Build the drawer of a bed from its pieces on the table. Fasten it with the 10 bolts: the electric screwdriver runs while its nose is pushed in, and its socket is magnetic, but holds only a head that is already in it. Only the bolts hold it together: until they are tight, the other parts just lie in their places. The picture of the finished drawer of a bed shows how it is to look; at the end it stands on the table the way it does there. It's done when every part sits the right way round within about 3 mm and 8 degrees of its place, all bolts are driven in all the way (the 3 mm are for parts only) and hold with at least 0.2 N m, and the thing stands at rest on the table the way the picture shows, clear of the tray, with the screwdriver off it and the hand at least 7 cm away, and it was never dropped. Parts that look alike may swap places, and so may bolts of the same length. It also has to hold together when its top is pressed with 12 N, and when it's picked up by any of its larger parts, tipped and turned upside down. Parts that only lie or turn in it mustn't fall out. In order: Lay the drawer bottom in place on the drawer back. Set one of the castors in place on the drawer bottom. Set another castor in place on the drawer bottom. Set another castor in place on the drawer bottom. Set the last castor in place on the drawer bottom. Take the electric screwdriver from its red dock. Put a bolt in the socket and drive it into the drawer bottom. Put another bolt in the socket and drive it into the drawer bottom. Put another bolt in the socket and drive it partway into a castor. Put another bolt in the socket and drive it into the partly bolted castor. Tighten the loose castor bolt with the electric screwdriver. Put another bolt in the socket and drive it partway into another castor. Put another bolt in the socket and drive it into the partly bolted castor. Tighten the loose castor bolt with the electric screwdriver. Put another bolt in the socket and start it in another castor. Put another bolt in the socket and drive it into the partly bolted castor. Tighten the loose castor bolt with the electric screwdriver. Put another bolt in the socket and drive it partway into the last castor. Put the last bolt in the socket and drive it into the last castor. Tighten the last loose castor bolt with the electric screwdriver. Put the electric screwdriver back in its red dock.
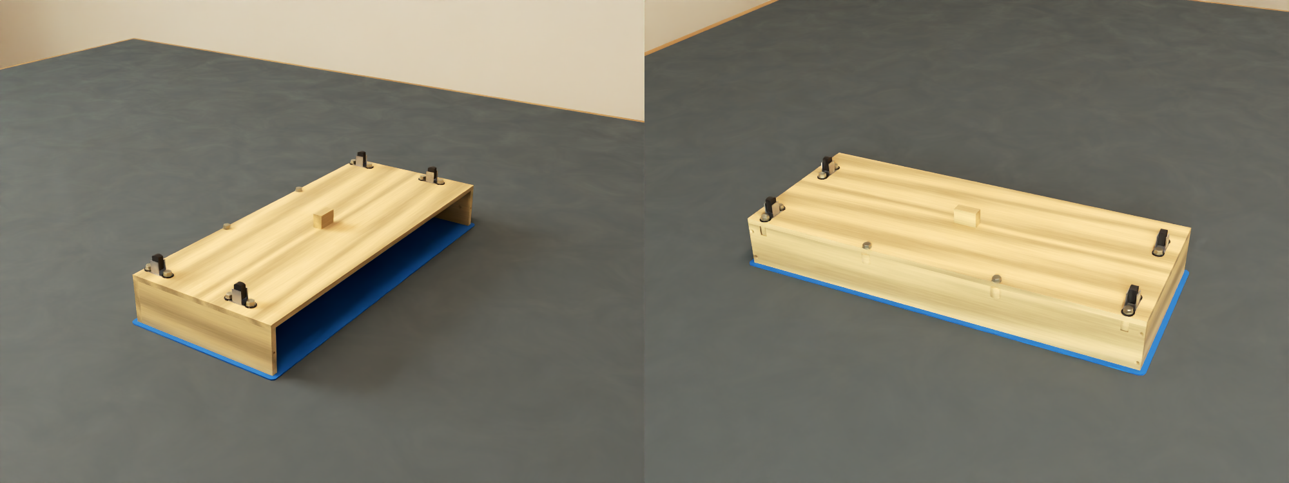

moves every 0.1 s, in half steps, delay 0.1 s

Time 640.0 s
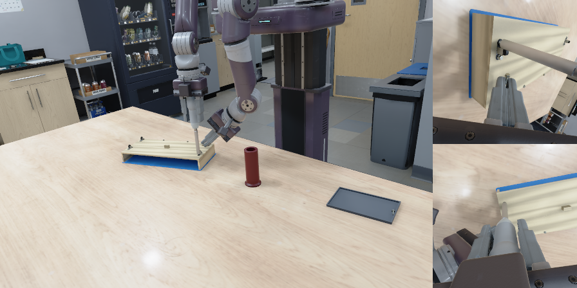C522 R474581497498600498408499538035e488463531 L480606510433567532440426530002e515498488

hold
hold
hold
R500504504
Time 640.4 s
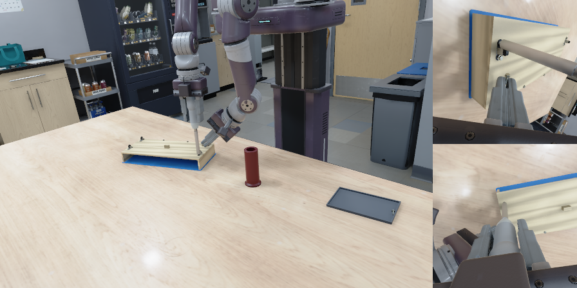C522 R474581497498600498408499539035e488463531 L479606510433567532440426530002e515498488

hold
R501504503
hold
hold
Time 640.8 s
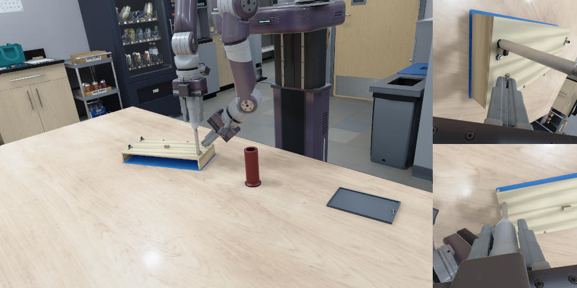C522 R474581497498600498408499539035e487463531 L479606510433567532440426530002e515498488

R500504504
hold
hold
hold
